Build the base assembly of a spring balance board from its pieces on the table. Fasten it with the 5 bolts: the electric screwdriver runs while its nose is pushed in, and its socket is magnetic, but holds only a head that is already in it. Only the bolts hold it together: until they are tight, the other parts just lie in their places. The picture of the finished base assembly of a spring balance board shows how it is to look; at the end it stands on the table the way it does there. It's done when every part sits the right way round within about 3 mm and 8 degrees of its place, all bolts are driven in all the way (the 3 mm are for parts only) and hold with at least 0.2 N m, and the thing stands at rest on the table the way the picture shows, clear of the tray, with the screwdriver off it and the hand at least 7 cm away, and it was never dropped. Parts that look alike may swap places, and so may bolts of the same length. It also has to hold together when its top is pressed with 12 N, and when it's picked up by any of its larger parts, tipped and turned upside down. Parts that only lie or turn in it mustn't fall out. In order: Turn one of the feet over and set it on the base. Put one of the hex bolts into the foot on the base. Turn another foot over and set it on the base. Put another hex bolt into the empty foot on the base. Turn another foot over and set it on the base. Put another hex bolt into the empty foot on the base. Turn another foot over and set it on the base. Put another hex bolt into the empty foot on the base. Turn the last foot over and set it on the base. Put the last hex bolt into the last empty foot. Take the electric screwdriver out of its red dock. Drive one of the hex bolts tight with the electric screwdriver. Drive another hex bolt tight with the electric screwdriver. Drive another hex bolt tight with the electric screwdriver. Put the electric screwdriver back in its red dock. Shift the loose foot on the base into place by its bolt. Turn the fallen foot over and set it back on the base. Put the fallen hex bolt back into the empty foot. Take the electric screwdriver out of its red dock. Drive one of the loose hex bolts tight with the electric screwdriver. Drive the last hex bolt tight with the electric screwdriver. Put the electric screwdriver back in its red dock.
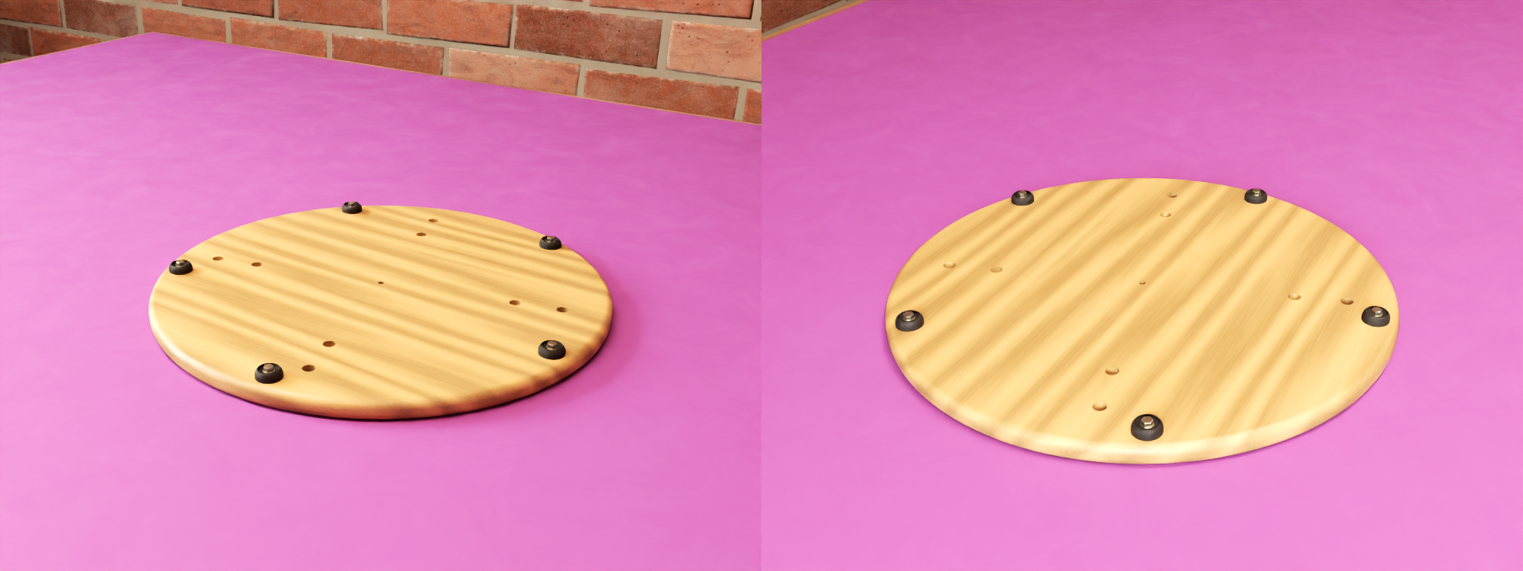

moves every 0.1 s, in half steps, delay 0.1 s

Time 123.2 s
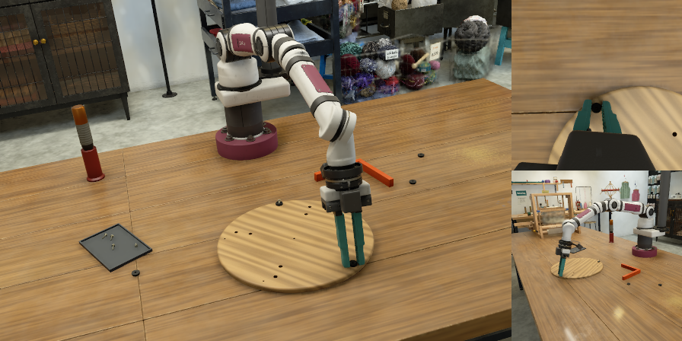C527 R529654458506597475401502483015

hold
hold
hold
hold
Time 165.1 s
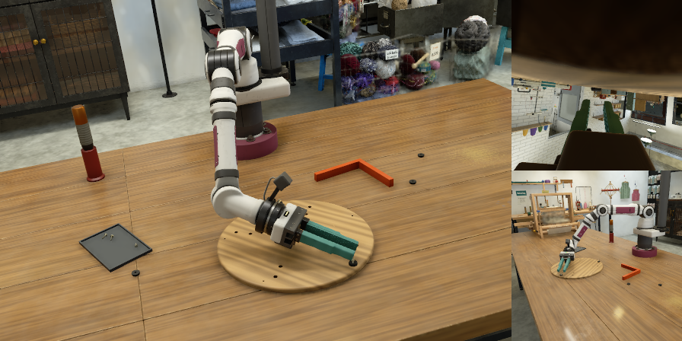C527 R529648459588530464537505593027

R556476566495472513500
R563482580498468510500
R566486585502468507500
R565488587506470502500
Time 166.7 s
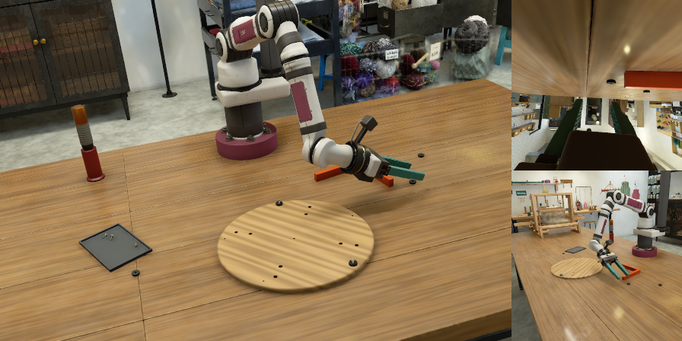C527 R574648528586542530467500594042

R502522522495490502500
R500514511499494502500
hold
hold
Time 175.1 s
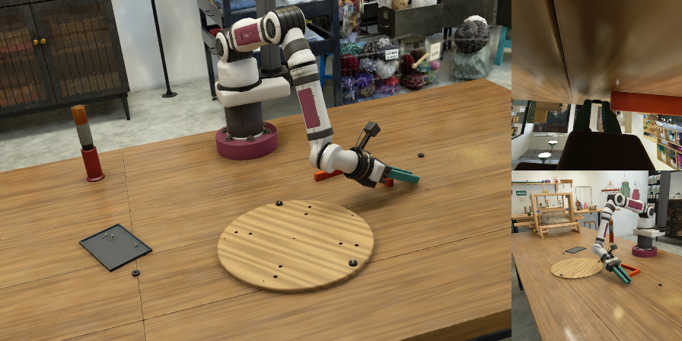C527 R574654533581546535460502592015

R473468475493488534500
R467476464489486545500
R462482455479486554500
R457488451470486561500
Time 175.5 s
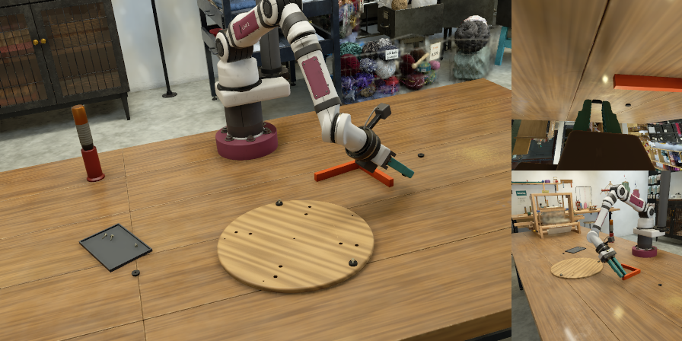C527 R569648527563568538452495588015

R454494457463486563500
R453502465460486564500
R451508472459486561500
R445514475460488560500
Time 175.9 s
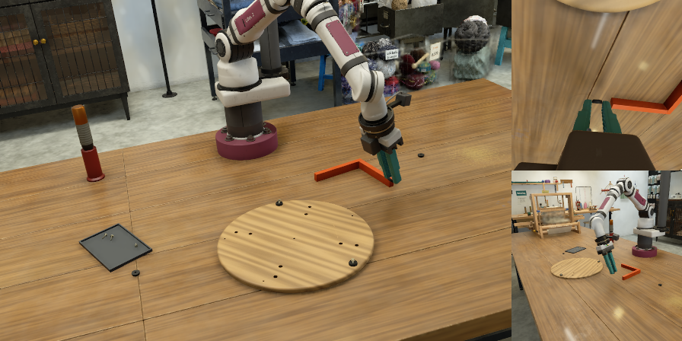C527 R560647519522595521446494584015

R444516472460492555500
R446516468459496551500
R455516468463498541500
R465516469469500531500
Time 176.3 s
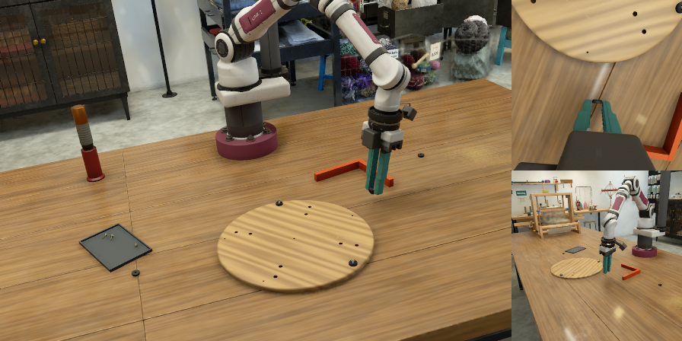C527 R547651513481598490444497583015

R477516476478500519500
R489516485488500510500
R496510494494500504500
hold
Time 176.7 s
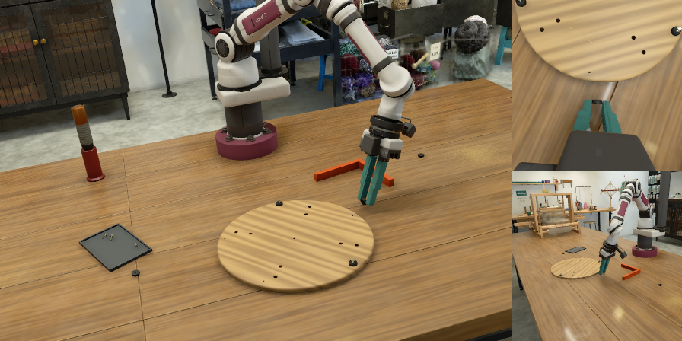C527 R544654509472594480444501583015

R500502500497500501500
hold
R500500500500500500500
hold
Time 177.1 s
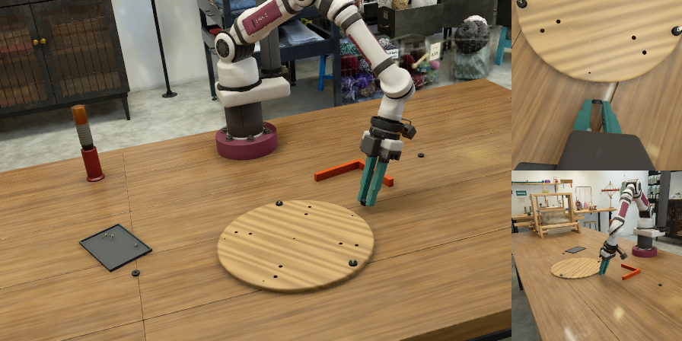C527 R544654509472594479444502583015

R500500500
hold
R500504500
R500508500
R500510500
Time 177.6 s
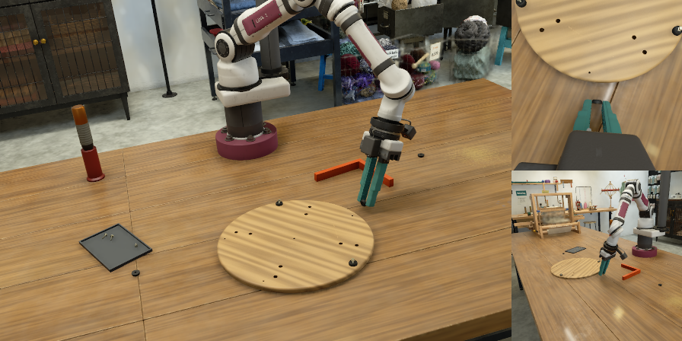C527 R544655509472594479444502583015

R500508500
R500506500
R501506498
R501506498
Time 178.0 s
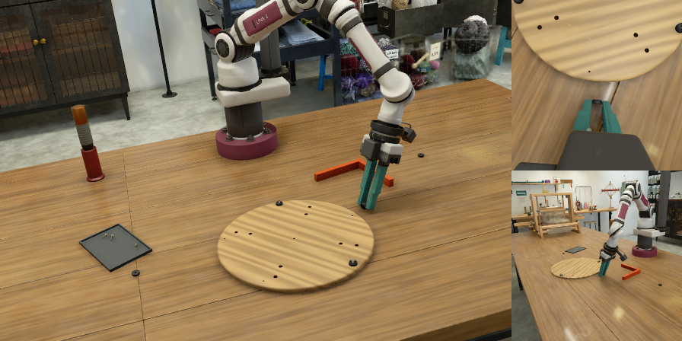C527 R544657509472594479445502583015

R500506500
hold
R500508500
R500510500
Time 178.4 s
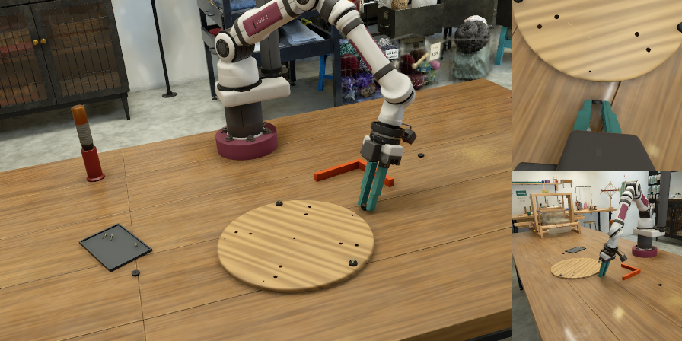C527 R544657509472594479445502583015

R500500500
hold
hold
hold
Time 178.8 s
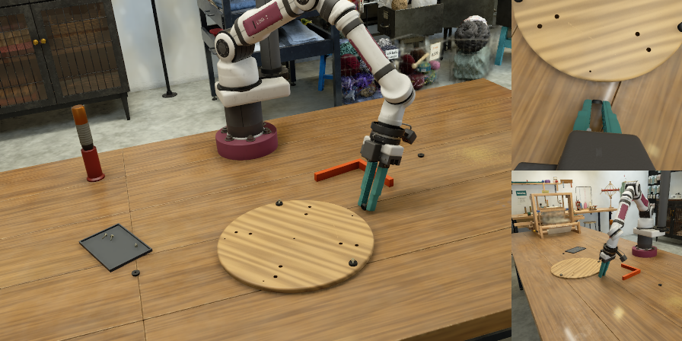C527 R544657509472594479445502583015

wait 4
R503500503504500495500
R505500504508500490500
R506500502510500485500
R506500502512500481500
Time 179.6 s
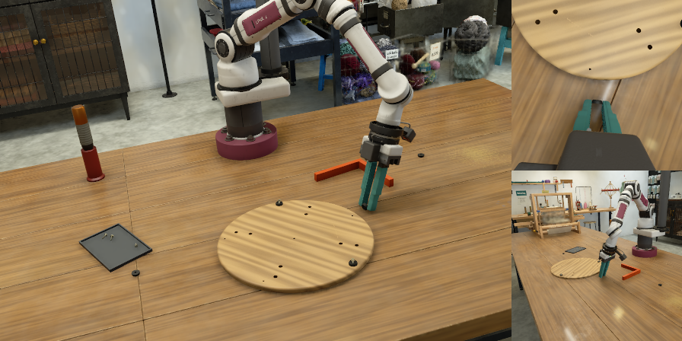C527 R545657510478596484445501583015

R505502504512500479500
R503502503512500481500
R503504503512500481500
R503504503513500482500
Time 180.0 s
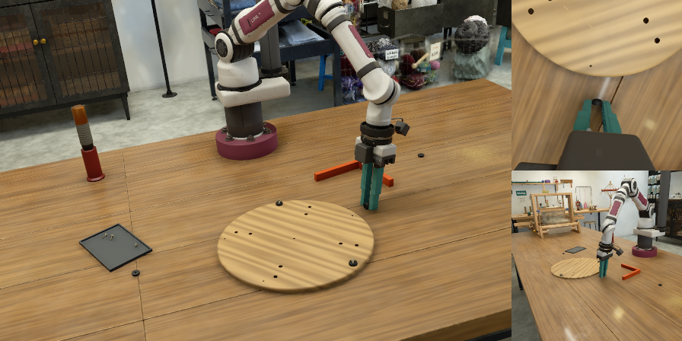C527 R546657510493599492445503583015

R503506503513500483500
R503506503509500487500
R503506503505500491500
R503506503501500496515
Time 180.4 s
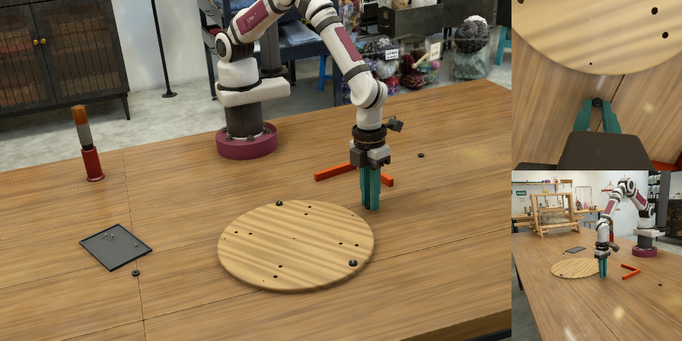C527 R547657510503600499445502583015

R501504503500500500509
hold
hold
hold
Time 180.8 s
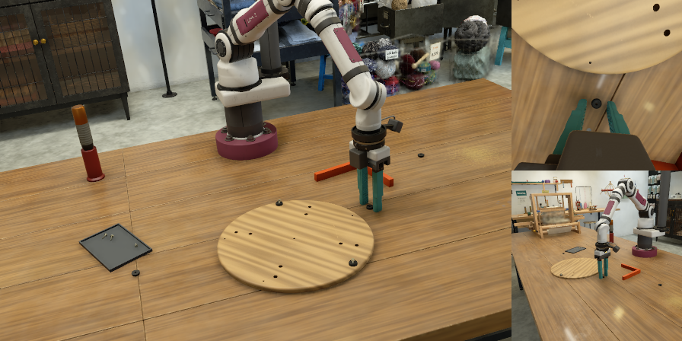C527 R547658511503600499445503583024

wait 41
R500500500500500500489
hold
hold
hold
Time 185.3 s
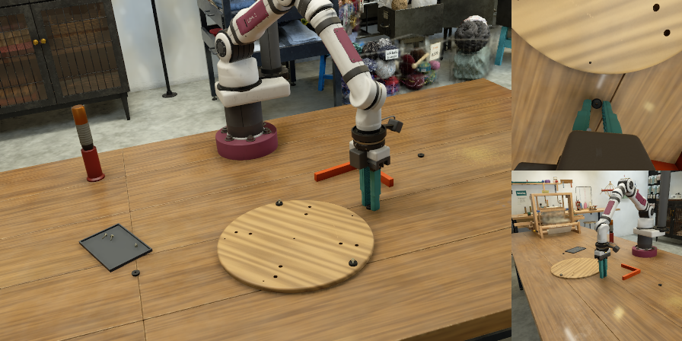C527 R547658511503600499445502583015

hold
R500494500
R498486499
R488480491
R476478478
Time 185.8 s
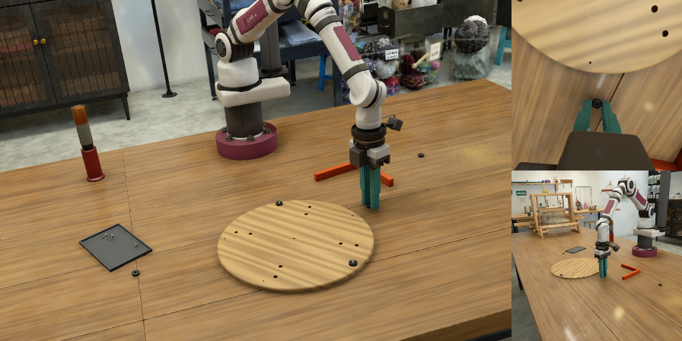C527 R547656511503600499445502583015

R465476467502502501500
R457476462502500501500
R457482462
R462488466
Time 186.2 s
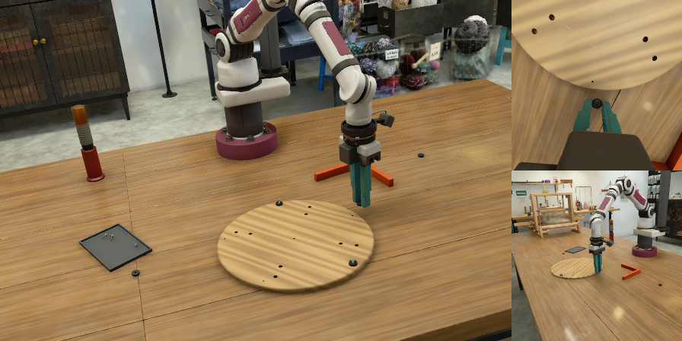C527 R540651504504600500445502584015

R473498477
R483506487
R493506495
R499502497
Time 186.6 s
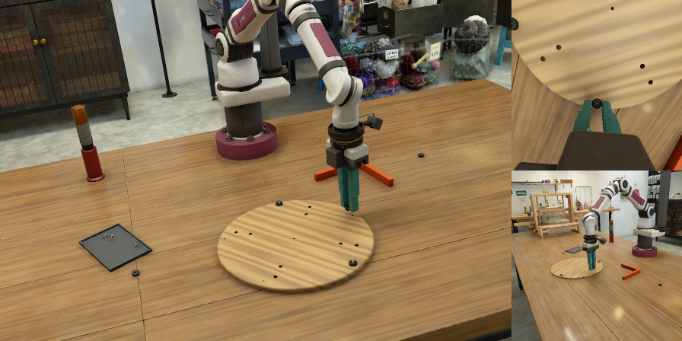C527 R534650499504600500445502583015

hold
R500500500
R500500500498500499500
hold
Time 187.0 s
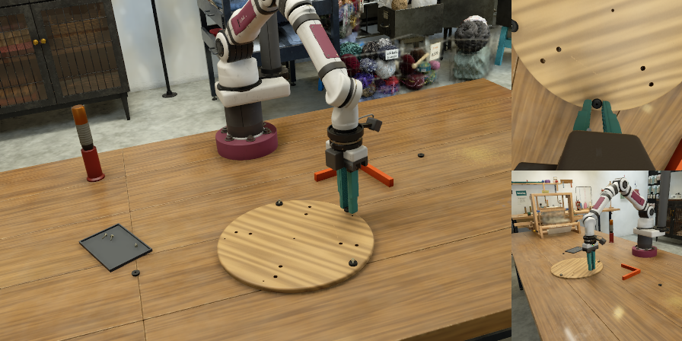C527 R534651499503600500445502583015

hold
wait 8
R500502500
R504506501
R506508502
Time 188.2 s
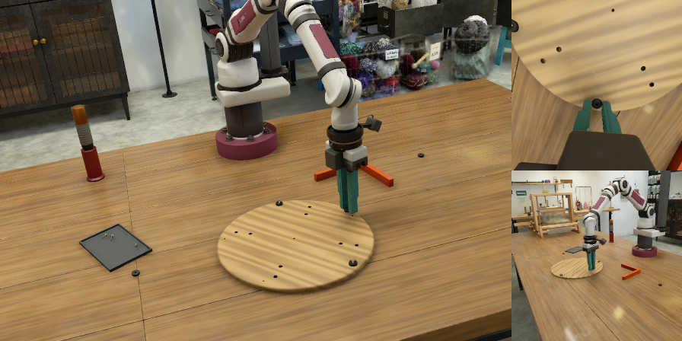C527 R534651499504600499445503583015

R506510502
R506510502
R506508500
R506508500
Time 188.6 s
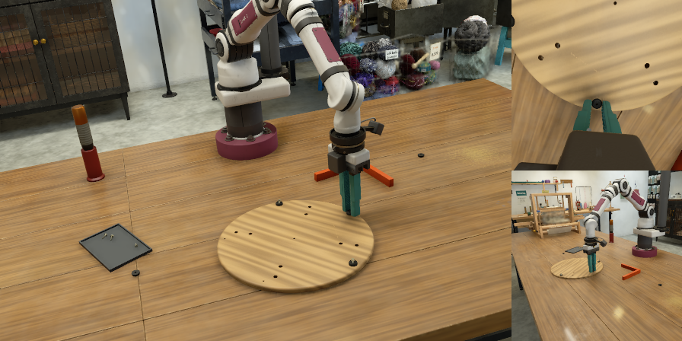C527 R535653499504600499445503583015

R504506501
R502504501
R500504500
R500504500
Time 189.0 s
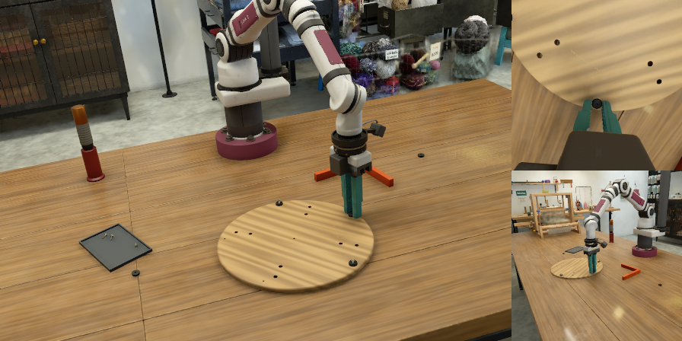C527 R536654499504600499445503583015

R501504498
R501506498
R501508498
R500500500500500500497
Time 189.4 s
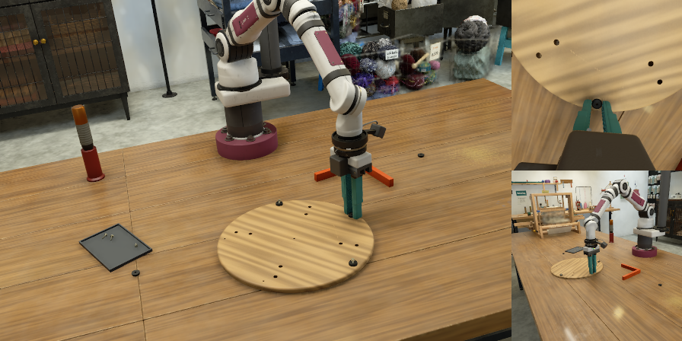C527 R536655499503600500445502584016

hold
hold
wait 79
R500500500500500500509
R501500498
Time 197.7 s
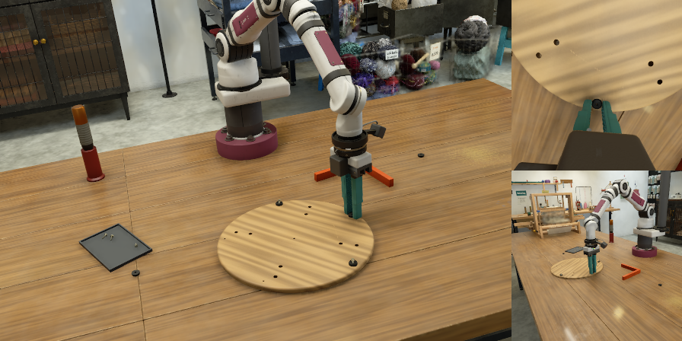C527 R536655499504600500445502583015

hold
hold
hold
R500492500
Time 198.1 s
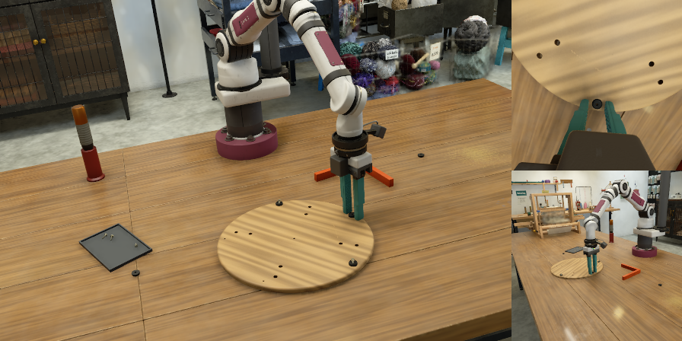C527 R536655499504600500445502583024

R497482501500500500505
R481474499502504501500
R459472495504508501500
R435474490504510501500
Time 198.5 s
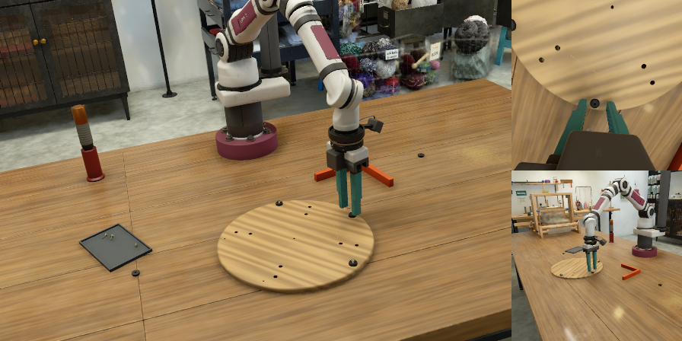C527 R533651499503600500447502585029

R412478490506514502500
R398482493507516503500
R394488496507516503500
R390492501507516505500
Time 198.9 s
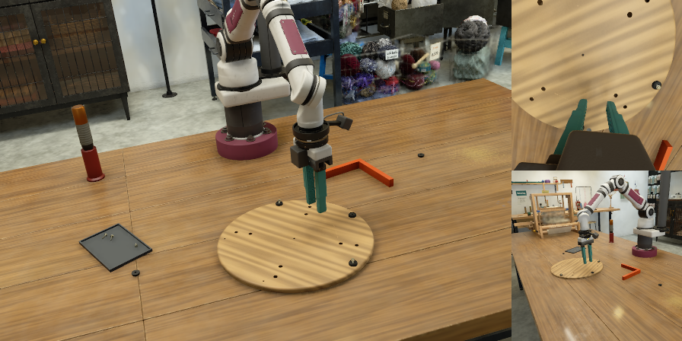C527 R514646497503600504456498590029

R387496504507514505500
R386498507505514504500
R388498508504516506500
R389498504504514506500
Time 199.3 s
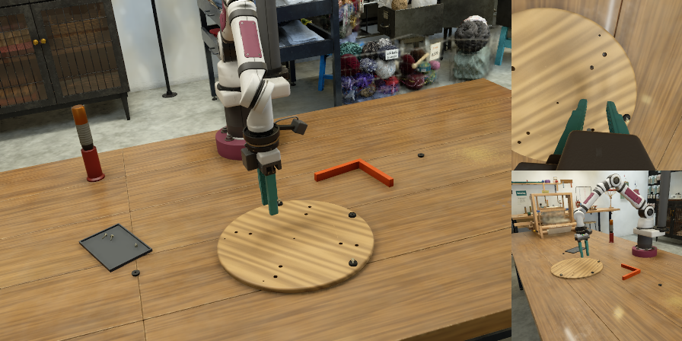C527 R490645498502600507466494594029

R390498501502514505500
R389500498500514506500
R387502497497512507500
R388504496497510507500
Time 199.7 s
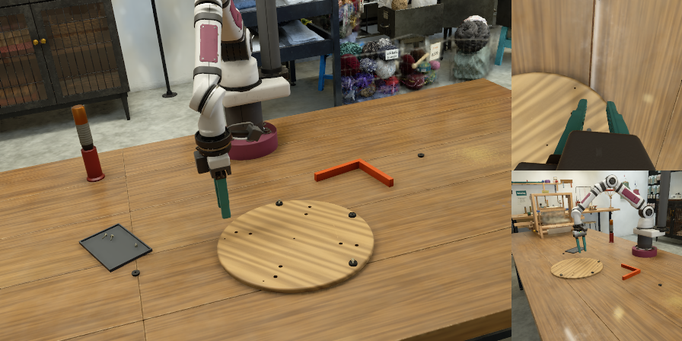C527 R467645497500600508476493597029

R389508494495510507500
R388508496493512506500
R389508500493512506500
R390510503493512506500
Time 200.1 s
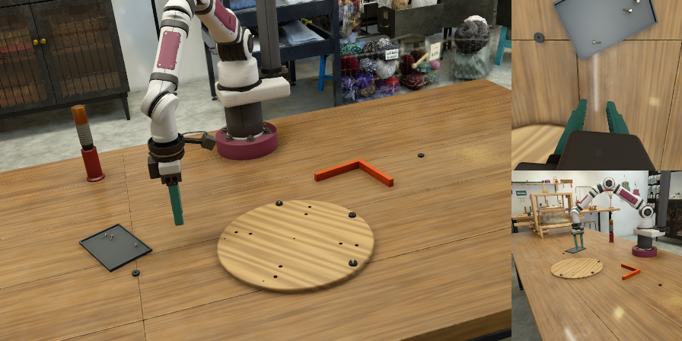C527 R443646497498600504484496599029

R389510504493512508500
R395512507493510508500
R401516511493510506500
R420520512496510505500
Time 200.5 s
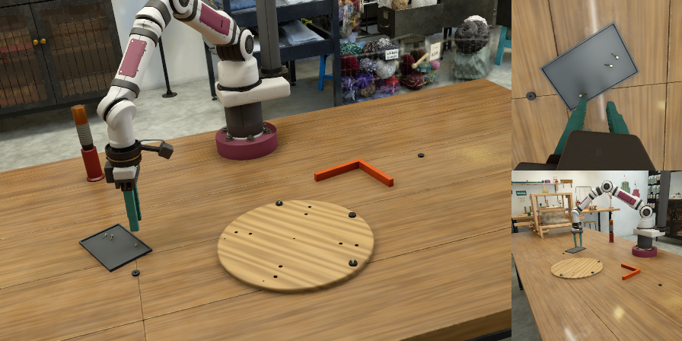C527 R420649498495600500493500600029

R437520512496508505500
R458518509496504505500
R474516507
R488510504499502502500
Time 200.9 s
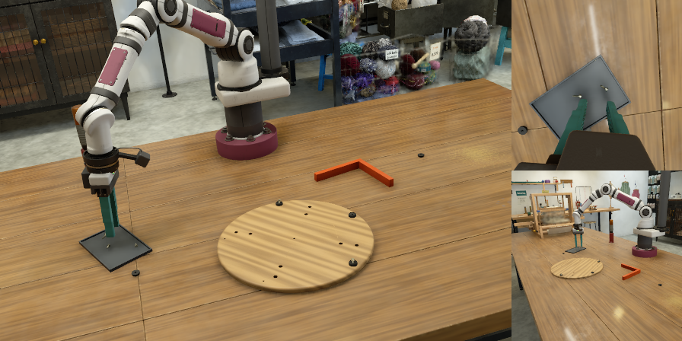C527 R409652500493600497497502600029

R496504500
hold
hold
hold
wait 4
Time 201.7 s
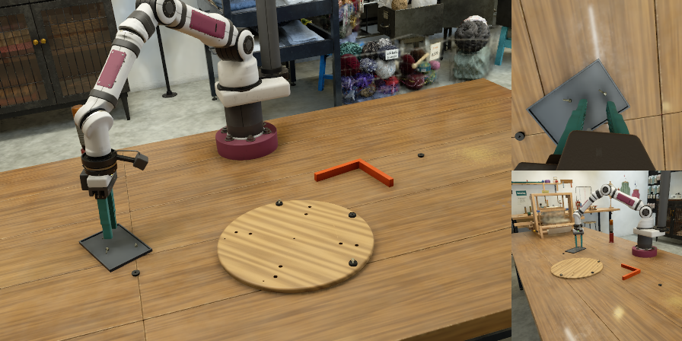C527 R408653501492600497498503600029

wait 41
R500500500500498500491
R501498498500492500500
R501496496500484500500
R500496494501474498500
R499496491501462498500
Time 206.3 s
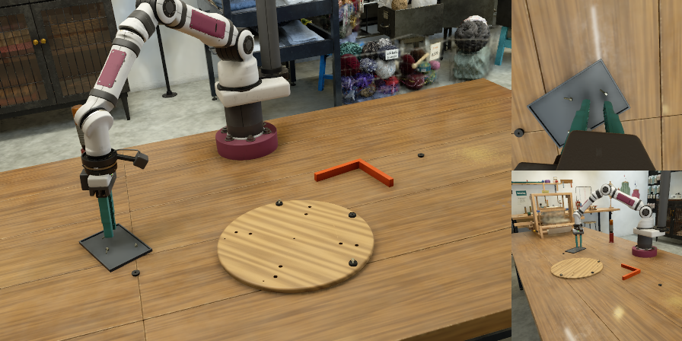C527 R408653500492600497492503600020

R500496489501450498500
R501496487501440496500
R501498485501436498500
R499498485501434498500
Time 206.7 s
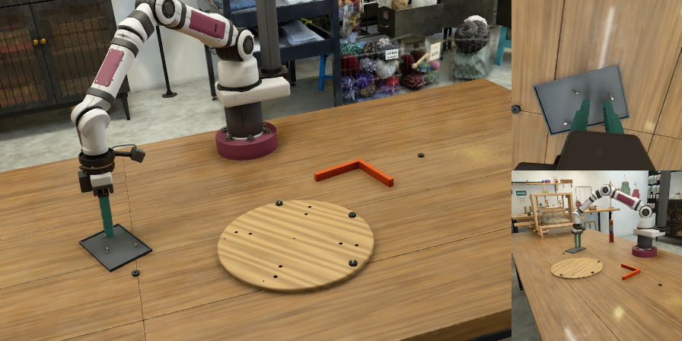C527 R408652498496600495458502591020

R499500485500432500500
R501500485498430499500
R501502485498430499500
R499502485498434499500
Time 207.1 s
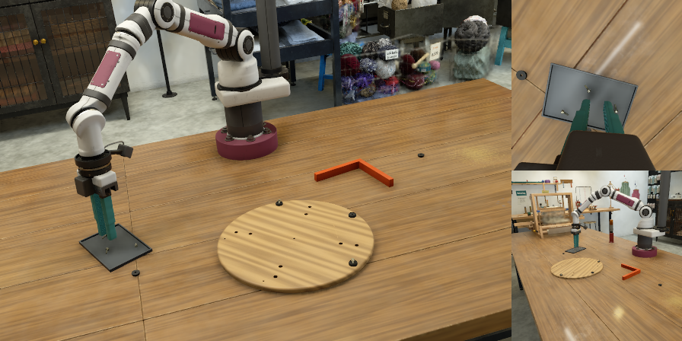C527 R408652495499600493415503553020

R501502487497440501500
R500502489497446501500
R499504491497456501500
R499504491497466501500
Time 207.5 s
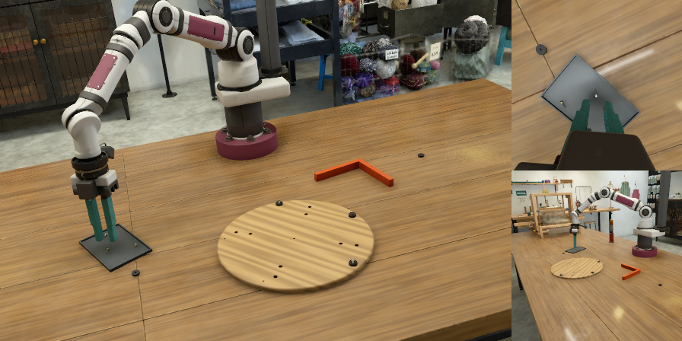C527 R408652493502600492402503517020

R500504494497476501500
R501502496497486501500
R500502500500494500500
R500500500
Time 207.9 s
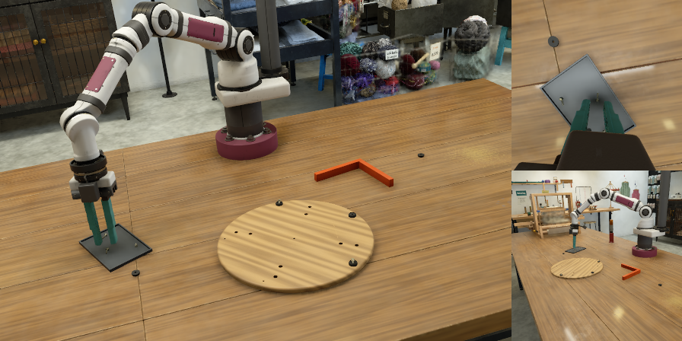C527 R408653492503600491400502498020

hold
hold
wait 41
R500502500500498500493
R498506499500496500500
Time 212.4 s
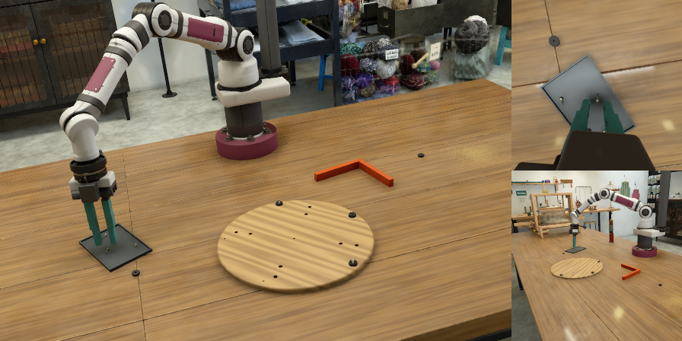C527 R408653492503600491400503497020

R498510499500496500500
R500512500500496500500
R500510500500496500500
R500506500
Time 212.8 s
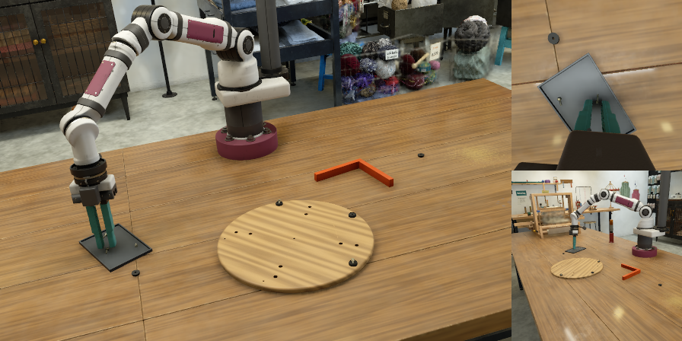C527 R408655492503600491400503494013

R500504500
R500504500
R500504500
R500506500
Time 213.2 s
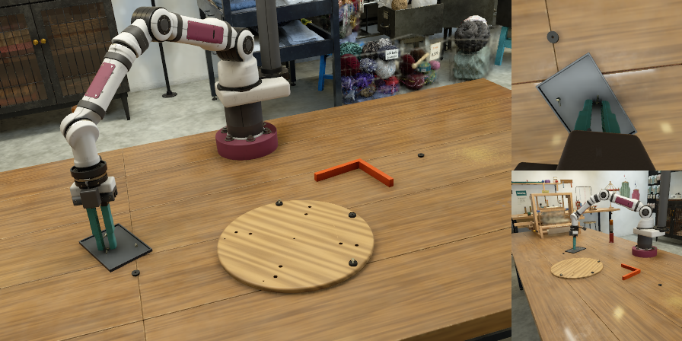C527 R408656492503600491400503494013

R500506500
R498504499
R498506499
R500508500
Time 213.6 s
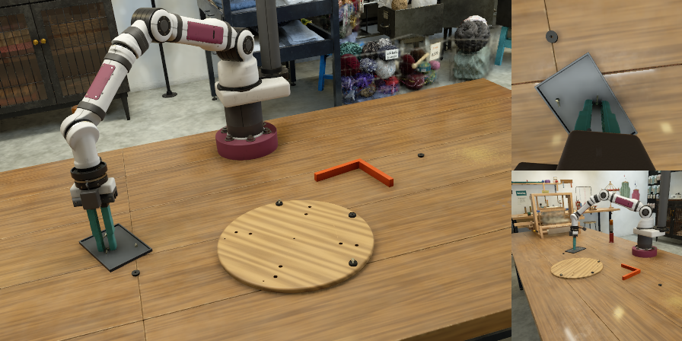C527 R408657491503600491400503494013

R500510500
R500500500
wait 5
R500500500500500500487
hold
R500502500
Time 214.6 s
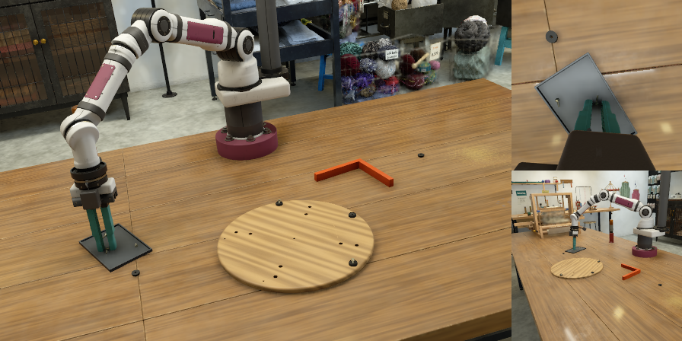C527 R408657491503600491400503494013

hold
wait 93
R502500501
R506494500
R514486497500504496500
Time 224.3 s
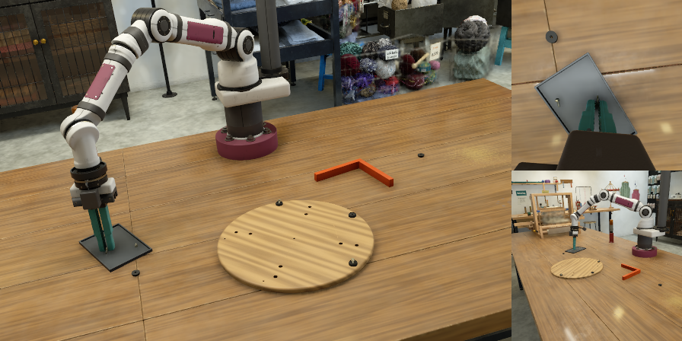C527 R408657492503600491400503494006

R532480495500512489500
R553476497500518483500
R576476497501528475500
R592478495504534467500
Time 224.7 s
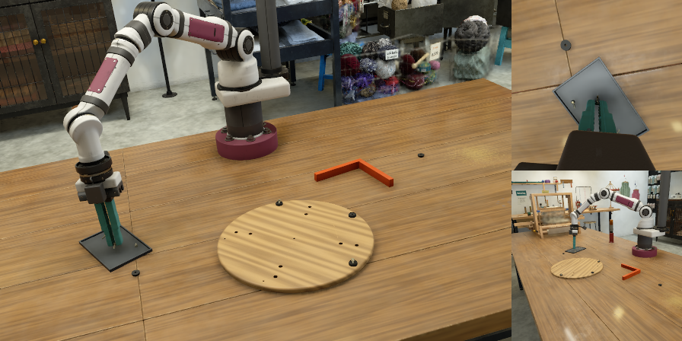C527 R416652491511599490401511504006

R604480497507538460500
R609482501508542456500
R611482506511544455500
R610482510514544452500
